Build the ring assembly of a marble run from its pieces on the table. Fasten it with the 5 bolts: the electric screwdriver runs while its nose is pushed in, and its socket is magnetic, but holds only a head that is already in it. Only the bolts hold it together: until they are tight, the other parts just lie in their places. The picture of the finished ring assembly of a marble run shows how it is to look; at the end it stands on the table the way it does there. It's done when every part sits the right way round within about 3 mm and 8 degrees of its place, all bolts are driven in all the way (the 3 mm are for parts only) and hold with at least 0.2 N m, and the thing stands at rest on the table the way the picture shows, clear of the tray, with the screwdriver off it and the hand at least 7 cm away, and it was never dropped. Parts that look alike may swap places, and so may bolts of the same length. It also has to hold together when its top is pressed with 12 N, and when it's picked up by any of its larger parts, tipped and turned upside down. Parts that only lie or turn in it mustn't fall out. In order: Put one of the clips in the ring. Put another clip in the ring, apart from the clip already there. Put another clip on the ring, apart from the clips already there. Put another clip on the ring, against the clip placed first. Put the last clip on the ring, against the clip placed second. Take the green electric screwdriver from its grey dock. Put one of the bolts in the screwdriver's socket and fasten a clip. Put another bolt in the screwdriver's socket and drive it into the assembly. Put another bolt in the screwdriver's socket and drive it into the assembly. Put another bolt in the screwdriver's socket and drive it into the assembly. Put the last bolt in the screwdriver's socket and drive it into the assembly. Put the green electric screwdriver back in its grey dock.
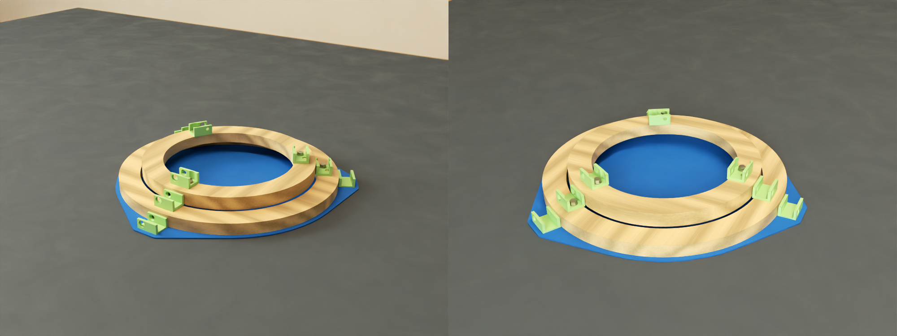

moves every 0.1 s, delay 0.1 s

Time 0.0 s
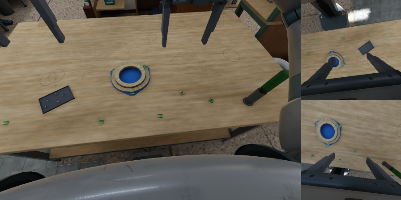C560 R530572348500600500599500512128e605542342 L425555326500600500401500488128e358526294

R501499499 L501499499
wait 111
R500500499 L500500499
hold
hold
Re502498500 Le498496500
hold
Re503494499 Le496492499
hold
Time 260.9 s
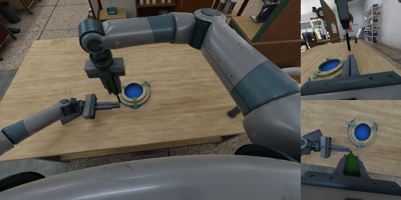C560 R461623333499600501599501512034e544561350 L460656333599512511512499401002e358610258

R496501498
R498503499
R500503499
R502503499
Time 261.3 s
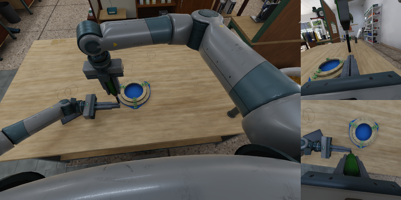C560 R460624333499600501599501512034e543562350 L460656333599512512512499401002e358610258

R502502499
R502502499
R501502499
R501502499
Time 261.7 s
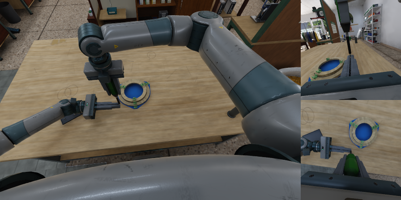C560 R460626333499600501599501512034e544563350 L460656333599512511512499401002e358610258

R501501499
R500500499
hold
R501500499
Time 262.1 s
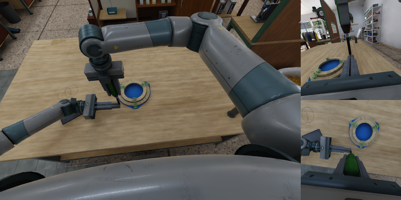C560 R460627333499600501599501512034e543563350 L460657333599512512512499401002e358610258

hold
R502500499
R502500499
R502501500
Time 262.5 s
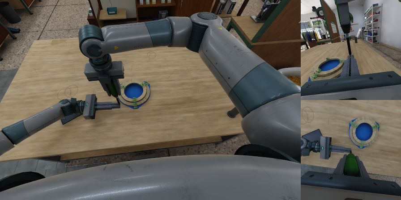C560 R460627333499600501599501512034e544563350 L460657333599513512512499401002e358610258

R502502500
R502502499
R502502499
R502502499
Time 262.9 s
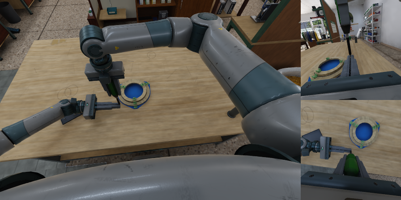C560 R460627333499600501599501512034e544564350 L460657333598513512512499401002e358610258

hold
hold
hold
hold
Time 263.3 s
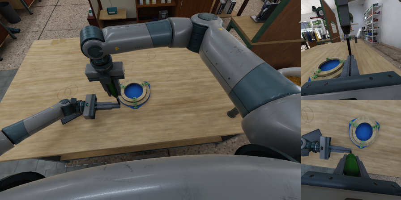C560 R460628333499600501599501512034e544564350 L460657333599513512512499401001e358610258

R502501499
R501502499
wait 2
R501500499
R501498499
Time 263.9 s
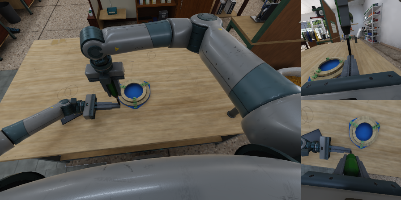C560 R460628333499600501599501512034e544564350 L460657333599513512512499401001e358610258

R501497499
R501497499
hold
hold
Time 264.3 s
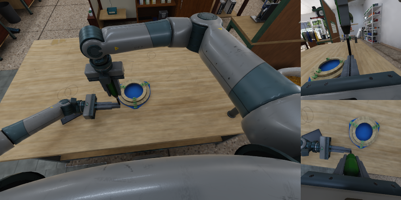C560 R460627333499600501599501512034e544563350 L460656333599512511512499401001e358610258

hold
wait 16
L501499499500500500515
R501498499
R501497499
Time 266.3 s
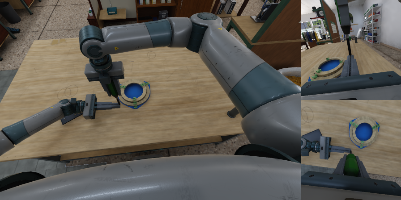C560 R460627333499600501599501512034e544564350 L460656333599512511512499401016e358610258

hold
R501496499
R501496499
R502495499
